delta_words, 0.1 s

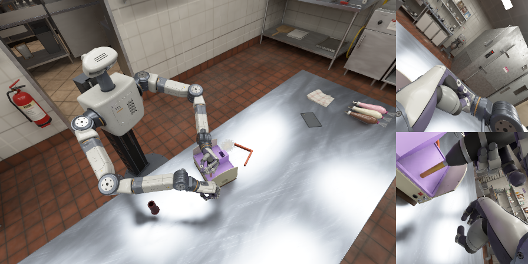R 15 958 391, 28 89 -36, 92 -14 36, 4, tips 18 33 107, 18 61 108, 6 44 74, -10 40 65, -22 39 60. L -18 828 468, -45 1 -89, -89 4 45, 0, tips 18 -29 123, 22 -41 122, 5 -41 122, -10 -39 74, -22 -37 73. Base. Camera 1075, -5 75 66, 100 7 0

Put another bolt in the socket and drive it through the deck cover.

R right 1 down 1 near 1 tipaway 0 open 1t500500500i500500500m500500500r500500500l501500499 L left 1 down 5 tipnear 1t500497500i498503499m500500500r500499492l500498487 B500500500
